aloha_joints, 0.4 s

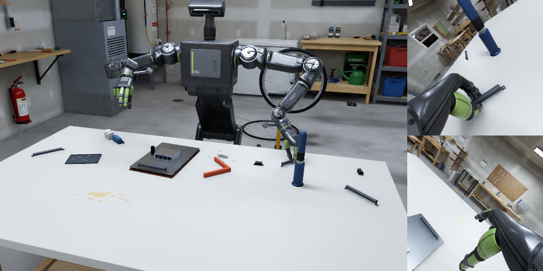R joints 51 65 -47 121 46 -57 40, 523 -240 1024, 33 9 -94, 91 24 34, 96, tips 15 -12 123, 23 106 124, 6 106 125, -10 40 66, -21 39 60. L joints 37 86 -87 116 4 -65 124, 336 495 778, 11 13 -99, -65 -74 -17, 9, tips 15 -33 124, 24 -57 126, 6 -57 125, -10 -43 56, -22 -42 51. Torso joints 431. Base. Camera 1894 521 1476, -89 -26 -36, -28 96 0
[0.646, 1.495, -1.527, 2.033, 0.067, -1.129, 2.162, 0.10, 0.015, -0.033, 0.124, 0.024, -0.057, 0.126, 0.006, -0.057, 0.125, -0.010, -0.043, 0.056, -0.022, -0.042, 0.051, 0.892, 1.131, -0.820, 2.111, 0.800, -0.990, 0.706, 1.00, 0.015, -0.012, 0.123, 0.023, 0.106, 0.124, 0.006, 0.106, 0.125, -0.010, 0.040, 0.066, -0.021, 0.039, 0.060, 0.431, 0.000, 0.000, 0.000]

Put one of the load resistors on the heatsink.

[0.656, 1.526, -1.513, 2.069, 0.089, -1.135, 2.139, 0.00, 0.016, -0.050, 0.118, 0.022, -0.046, 0.122, 0.005, -0.050, 0.122, -0.010, -0.043, 0.056, -0.021, -0.041, 0.052, 0.892, 1.132, -0.820, 2.111, 0.800, -0.990, 0.706, 1.00, 0.015, -0.012, 0.123, 0.023, 0.106, 0.124, 0.006, 0.106, 0.125, -0.010, 0.040, 0.066, -0.021, 0.039, 0.060, 0.431, 0.000, 0.000, 0.000]
